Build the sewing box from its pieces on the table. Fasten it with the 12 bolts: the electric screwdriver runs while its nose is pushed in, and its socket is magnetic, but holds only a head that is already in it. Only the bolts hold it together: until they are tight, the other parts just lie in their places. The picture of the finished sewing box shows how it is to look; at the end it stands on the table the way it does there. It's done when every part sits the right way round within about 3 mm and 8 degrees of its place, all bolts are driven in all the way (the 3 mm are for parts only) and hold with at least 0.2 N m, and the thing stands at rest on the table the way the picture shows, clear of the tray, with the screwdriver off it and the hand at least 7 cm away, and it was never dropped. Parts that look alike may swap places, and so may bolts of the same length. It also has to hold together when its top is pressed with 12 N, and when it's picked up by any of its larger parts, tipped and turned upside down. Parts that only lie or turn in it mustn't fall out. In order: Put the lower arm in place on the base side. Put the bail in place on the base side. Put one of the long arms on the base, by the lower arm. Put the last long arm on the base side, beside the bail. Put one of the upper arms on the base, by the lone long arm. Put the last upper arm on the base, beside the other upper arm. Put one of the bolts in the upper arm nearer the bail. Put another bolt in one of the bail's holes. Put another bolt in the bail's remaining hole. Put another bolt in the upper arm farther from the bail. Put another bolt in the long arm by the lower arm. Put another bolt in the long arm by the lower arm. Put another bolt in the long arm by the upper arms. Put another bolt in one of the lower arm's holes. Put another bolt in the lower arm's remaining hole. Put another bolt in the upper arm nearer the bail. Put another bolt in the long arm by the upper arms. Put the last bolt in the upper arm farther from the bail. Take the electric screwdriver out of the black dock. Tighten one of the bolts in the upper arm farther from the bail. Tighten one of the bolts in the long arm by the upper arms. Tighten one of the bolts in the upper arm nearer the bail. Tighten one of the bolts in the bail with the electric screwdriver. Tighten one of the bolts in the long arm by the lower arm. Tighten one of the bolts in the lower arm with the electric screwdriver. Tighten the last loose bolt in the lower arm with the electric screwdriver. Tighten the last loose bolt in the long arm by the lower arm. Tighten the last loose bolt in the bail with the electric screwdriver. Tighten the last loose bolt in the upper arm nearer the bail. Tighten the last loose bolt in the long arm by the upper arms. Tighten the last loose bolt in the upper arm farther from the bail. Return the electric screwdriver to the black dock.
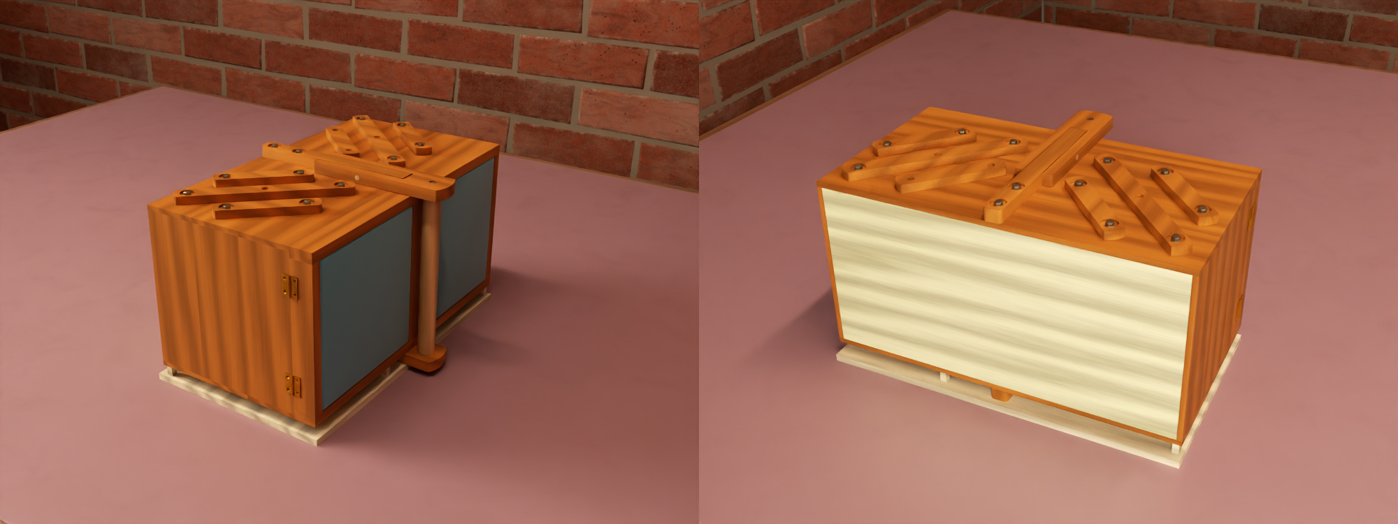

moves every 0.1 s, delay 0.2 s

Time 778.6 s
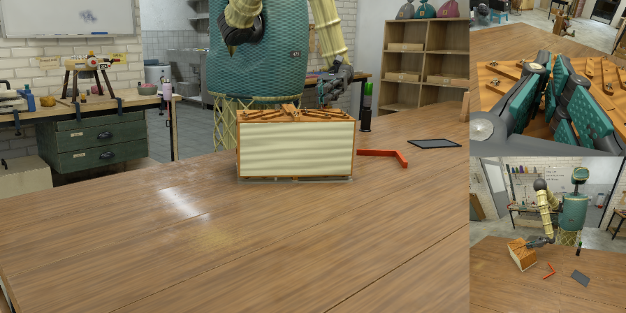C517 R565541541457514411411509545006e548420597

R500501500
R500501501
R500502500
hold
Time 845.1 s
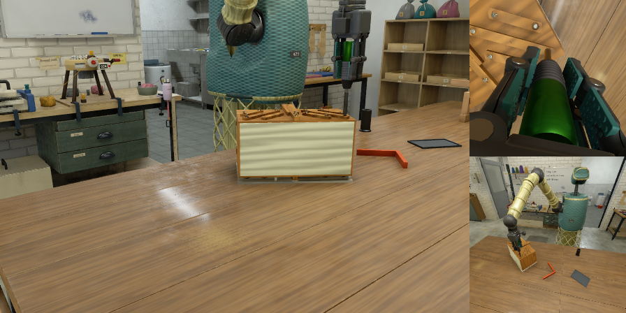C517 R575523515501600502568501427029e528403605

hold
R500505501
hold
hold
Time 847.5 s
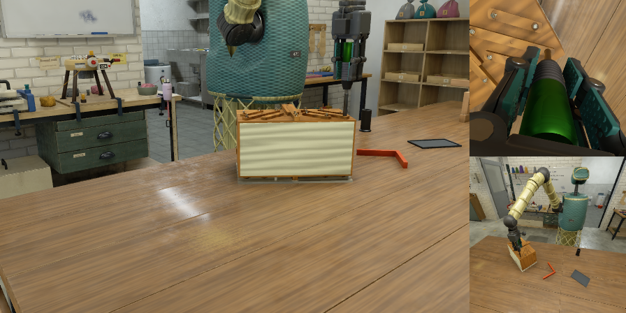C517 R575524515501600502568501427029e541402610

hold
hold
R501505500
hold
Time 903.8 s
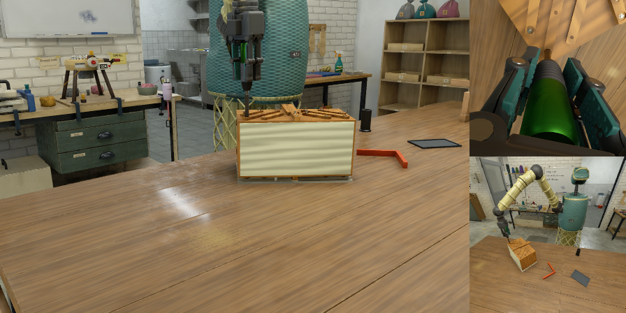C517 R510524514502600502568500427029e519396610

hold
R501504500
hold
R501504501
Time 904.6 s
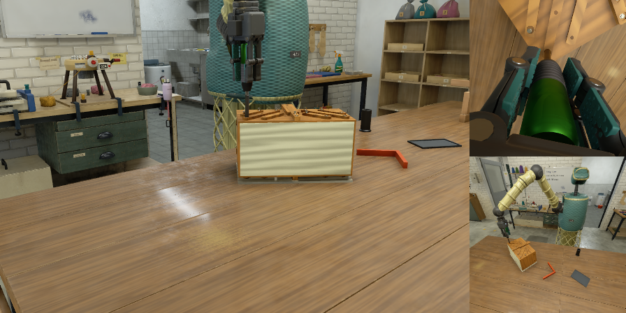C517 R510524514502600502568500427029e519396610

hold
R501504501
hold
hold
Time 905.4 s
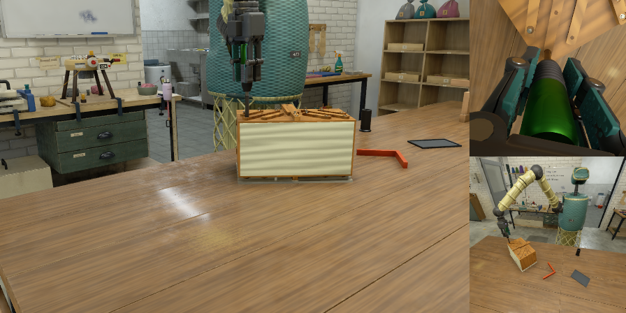C517 R510524514502600502568500427029e519396610

hold
hold
R501505501
hold
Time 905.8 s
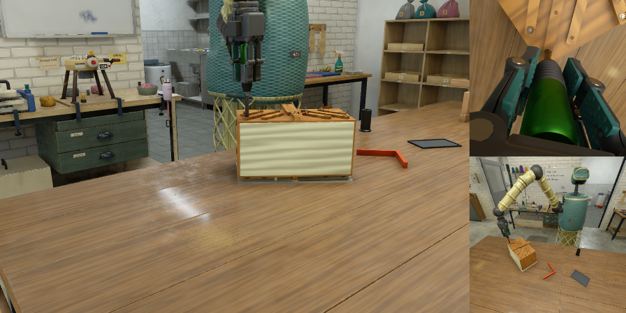C517 R510524514502600503568500427029e519397610

hold
R500504500
hold
hold
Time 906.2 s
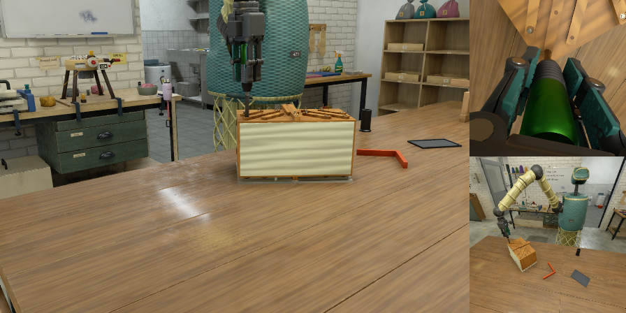C517 R511524514502600502568500427029e519396610

R501505501
hold
hold
R500504500
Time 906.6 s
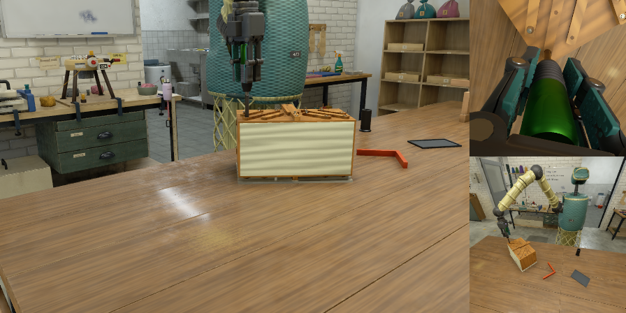C517 R510524514502600502568500427029e519397610

hold
R500505501
hold
hold
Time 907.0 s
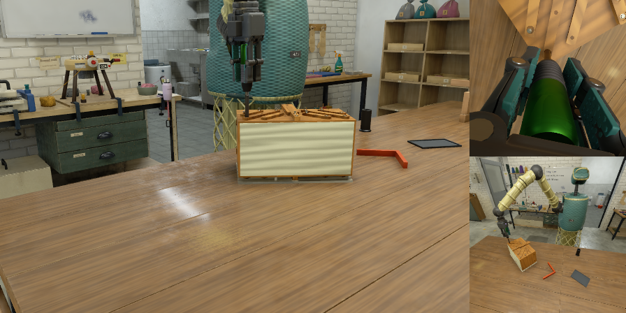C517 R510524514502600503568501427029e519397610

R501504500
hold
hold
hold
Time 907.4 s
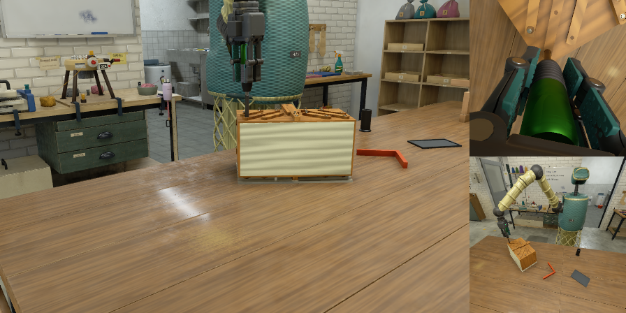C517 R511524514502600502568500427029e519396610

hold
Re502502497
R500501501
R500493500
R500487502
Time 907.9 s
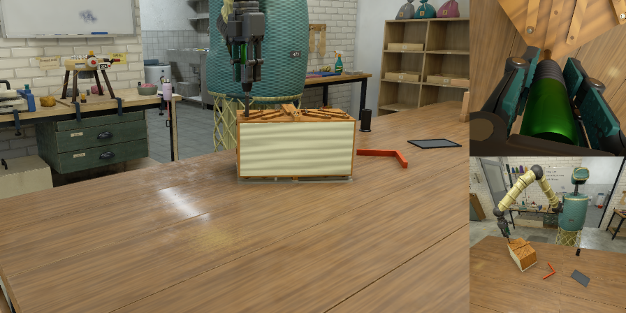C517 R510524514502600502568501427029e520397610

R499483505
R498483512
R498489521
R497496524
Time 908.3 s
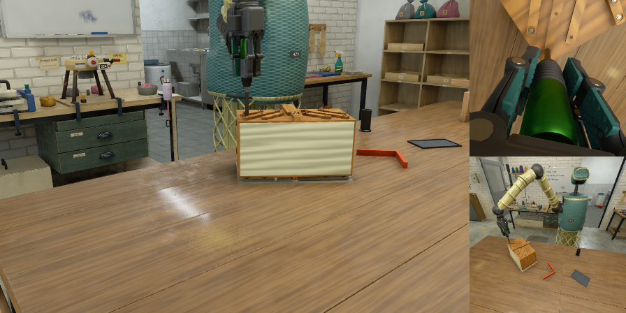C517 R510520514502600503568501427029e519394612

R497499519
R499500512
R500501506
R500501502
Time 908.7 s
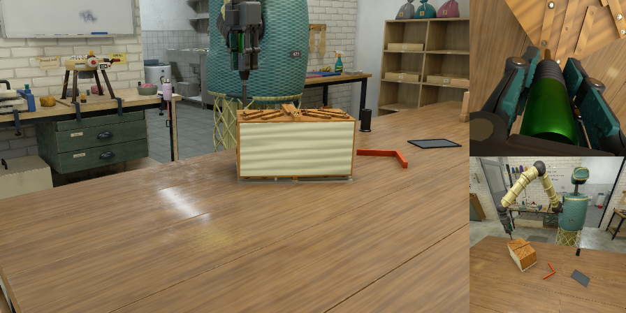C517 R509518523502600502568500427029e519389618

hold
R500499501
hold
hold
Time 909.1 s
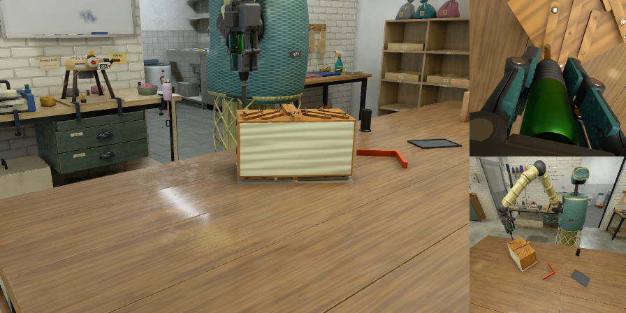C517 R509519524502600503568501427029e519389619

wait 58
R497501501
R493505500
R492508500
R495508500
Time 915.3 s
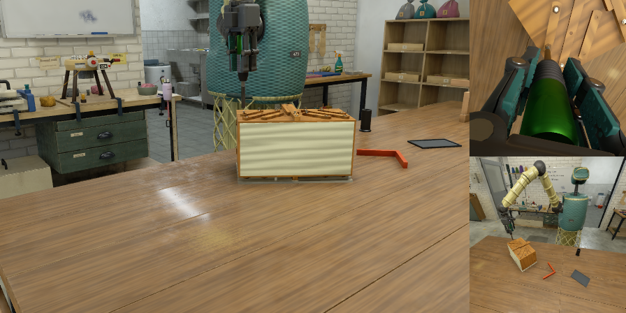C517 R508519524502600503568501427029e518389619

R500505501
hold
R503498502
R503498502
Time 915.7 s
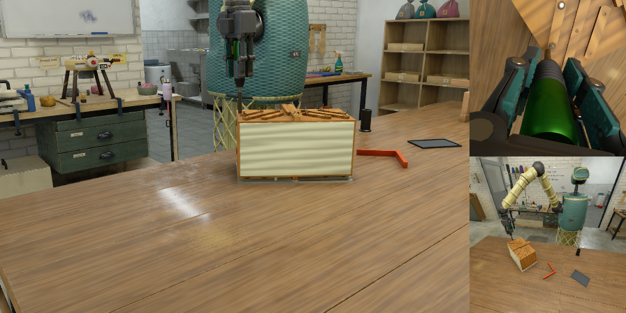C517 R506523524502600503568501427029e517390617

R503499501
hold
R501498501
R500497501
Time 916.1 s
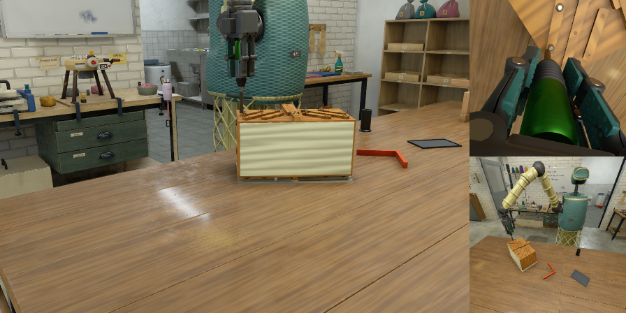C517 R507522524502600503568501427029e518390617

R500494501
R500492501
R502492501
R505494501
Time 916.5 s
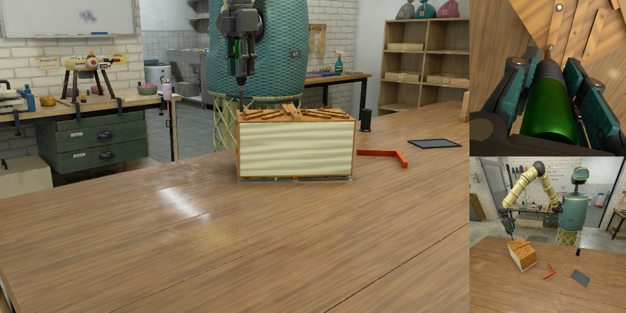C517 R507521524502600503568501427029e518390617

R505496500
hold
hold
hold
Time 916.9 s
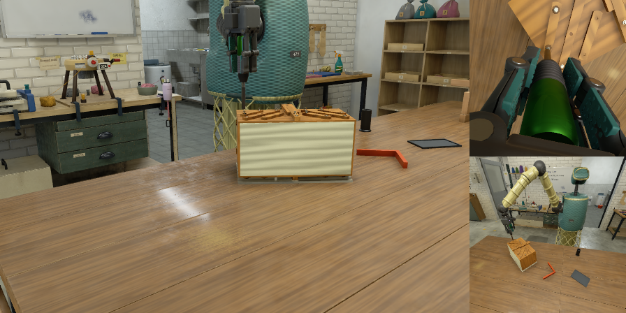C517 R508519524502600503568501427029e519389618

R500498501
hold
hold
hold
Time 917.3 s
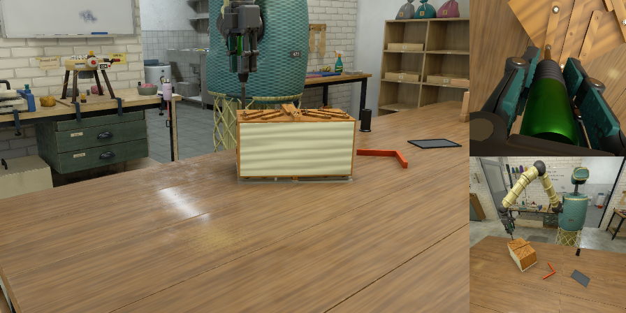C517 R508519524502600503568501427029e519389618

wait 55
R500499501
R496501500
R493504500
R495506499
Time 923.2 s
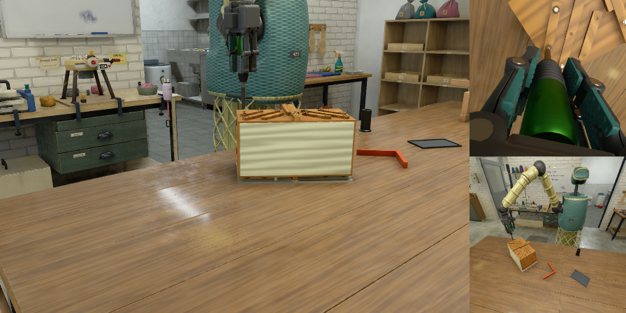C517 R508519524502600503568501427029e519389618

R499506499
R502503500
R504500502
R504498503
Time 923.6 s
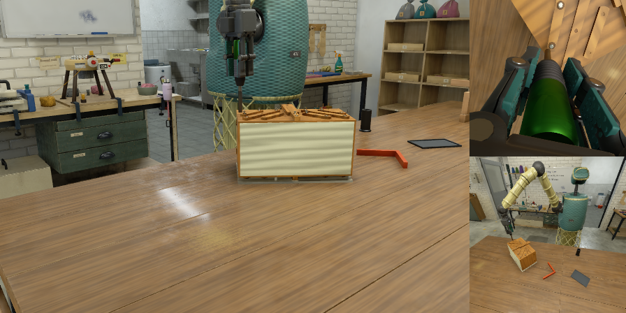C517 R506522524502600503568501427029e517390617

R503498503
hold
hold
R500497500
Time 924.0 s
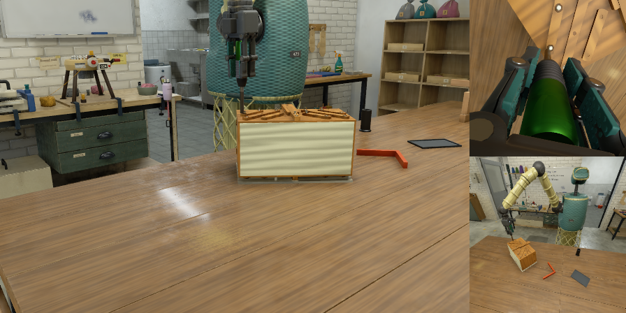C517 R507523525502600503568501427029e518390617

R500495500
R500493501
R501492501
R503493501
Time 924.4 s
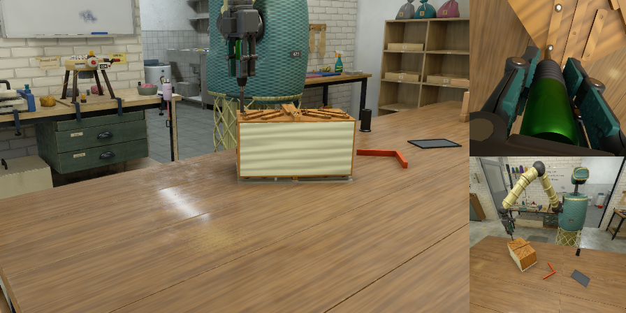C517 R507522524502600503568501427029e518390617

R504494500
hold
R501498500
hold
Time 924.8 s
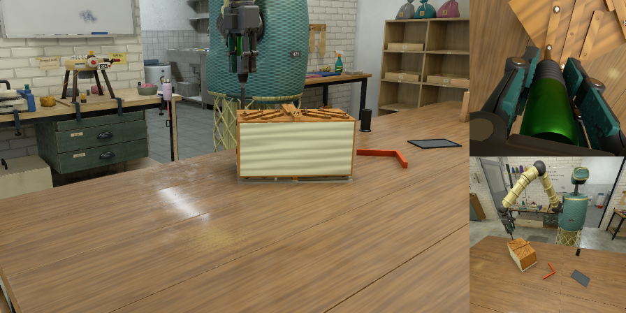C517 R508520524502600503568501427029e519389618

hold
hold
hold
hold
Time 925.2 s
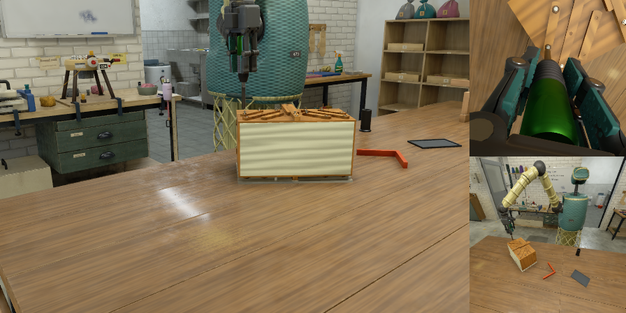C517 R508519524502600503568501427029e519389618

hold
hold
hold
hold
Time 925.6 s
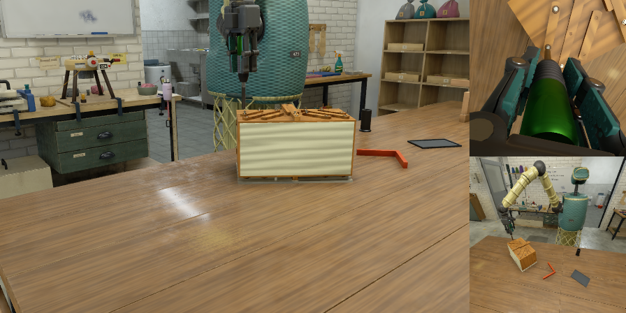C517 R508519524502600503568501427029e519389618

hold
hold
hold
hold
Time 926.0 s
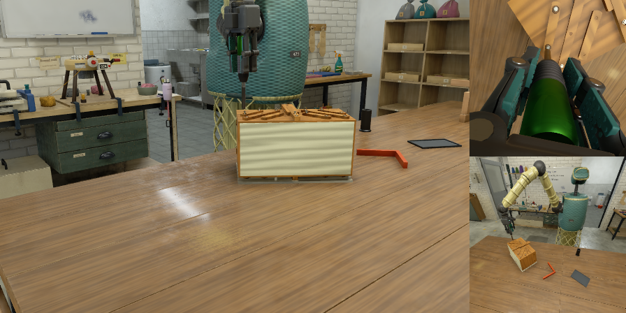C517 R508519524502600503568501427029e519389618

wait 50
R501499501
R502502503
R503504504
R502505503
R501505502
R501505501
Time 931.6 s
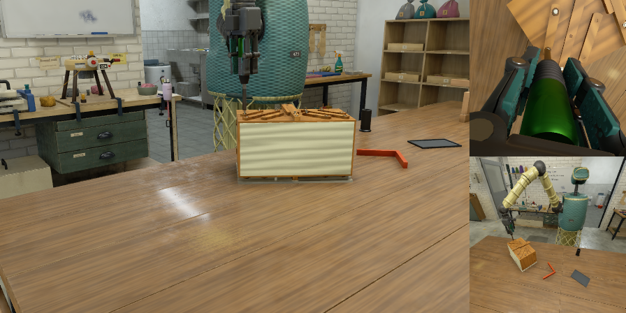C517 R509521525502600503568501427029e519389618

R501505501
R501505501
hold
hold
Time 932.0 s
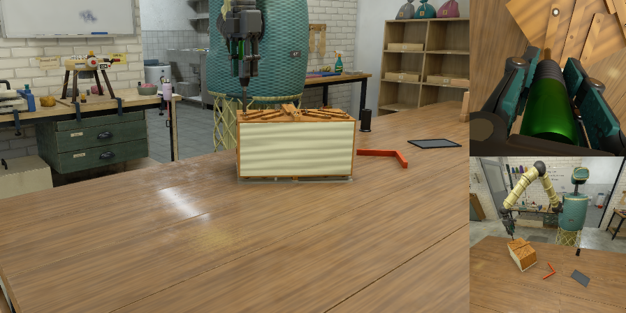C517 R509522525502600502568500427029e520390618

hold
hold
R501504501
hold
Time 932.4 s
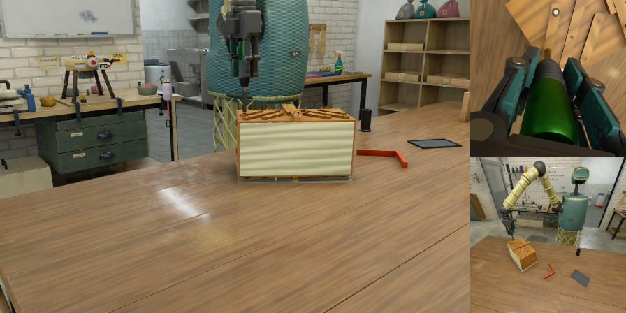C517 R509523525502600502568500427029e520390618

hold
R500504501
R500504500
hold
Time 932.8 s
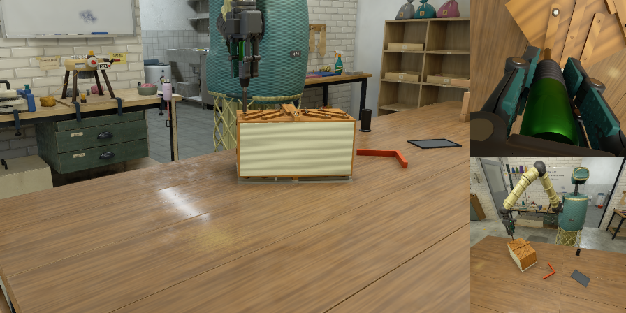C517 R509523525501600502568501427029e520390618

hold
hold
R500504501
hold
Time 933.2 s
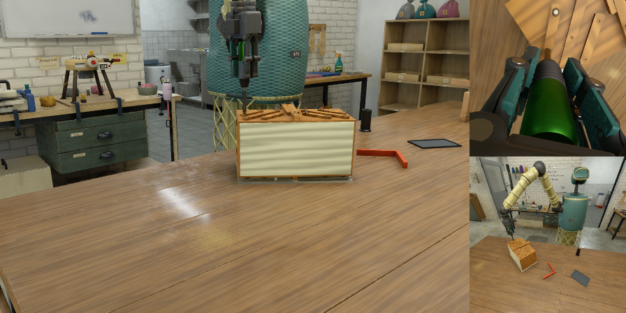C517 R509523525502600502568501427029e519390617

hold
R501504500
hold
hold
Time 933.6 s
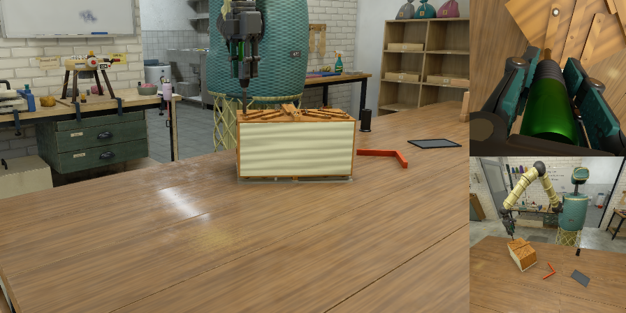C517 R509523525502600502568500427029e519390617

R500504501
hold
hold
hold
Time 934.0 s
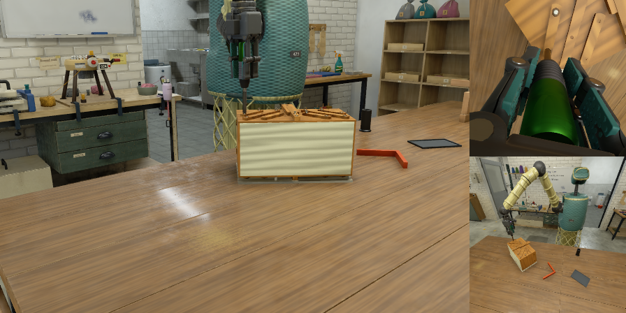C517 R509523525502600502568500427029e520390617

hold
hold
hold
hold
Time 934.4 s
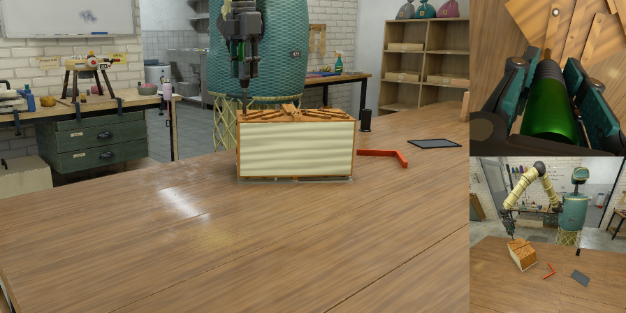C517 R509523525502600502568501427029e519390617

hold
Re504503497
hold
R501504501
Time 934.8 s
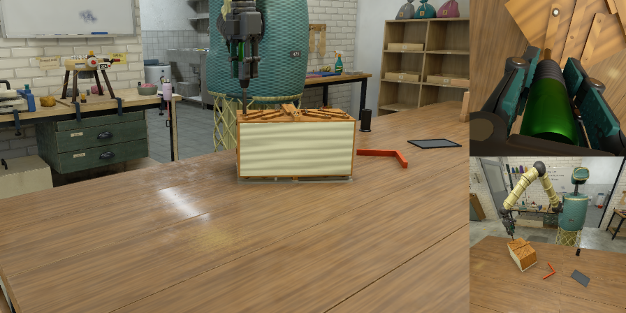C517 R509523525502600502568500427029e519390617

hold
hold
hold
hold
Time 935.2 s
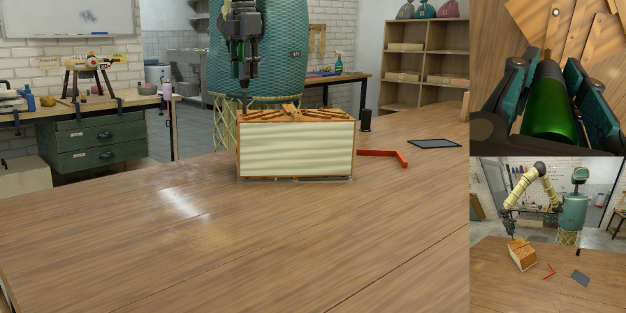C517 R509524525502600502568500427029e521390617

hold
hold
hold
hold
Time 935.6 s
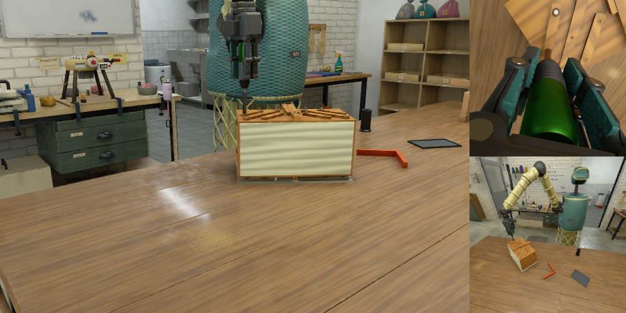C517 R509524525502600502568500427029e521390617

hold
hold
hold
hold
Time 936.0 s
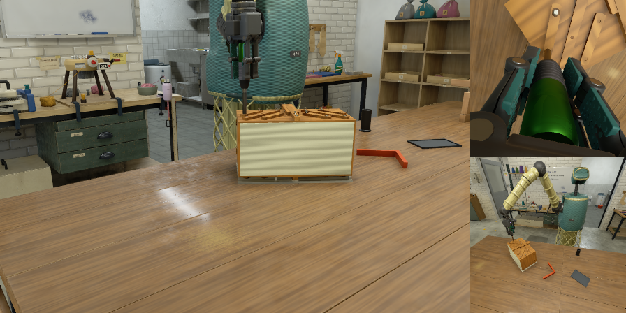C517 R509524525502600502568500427029e521390617

R500504500
hold
hold
R501504501
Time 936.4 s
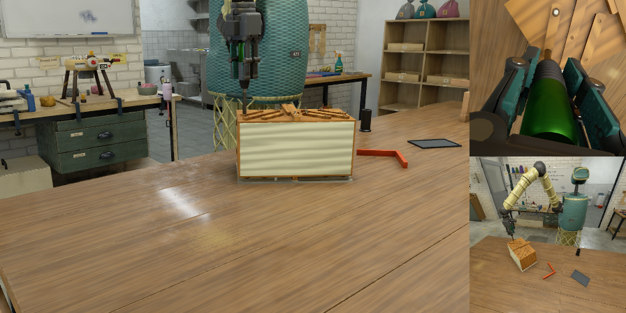C517 R509524525502600502568500427029e521391617

hold
hold
hold
hold
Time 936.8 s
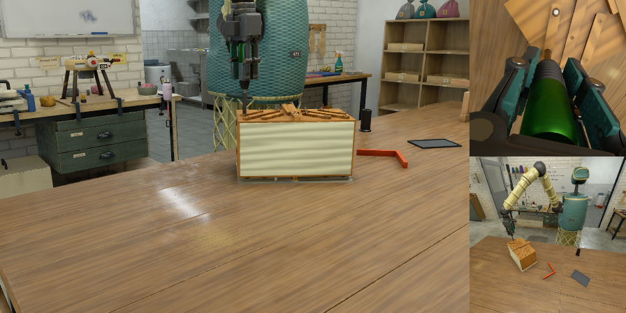C517 R509524525502600502568500427029e521391617

R500504501
hold
hold
hold
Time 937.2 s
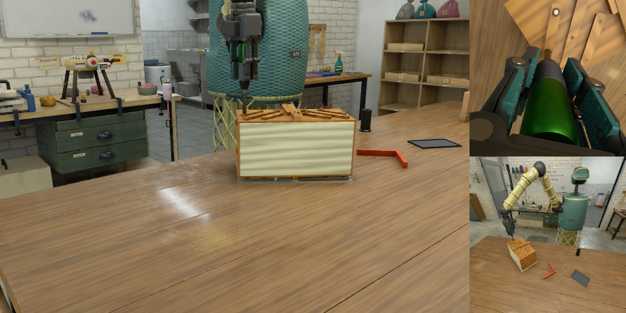C517 R509524525502600502569500427029e521391617

R501504501
hold
hold
hold
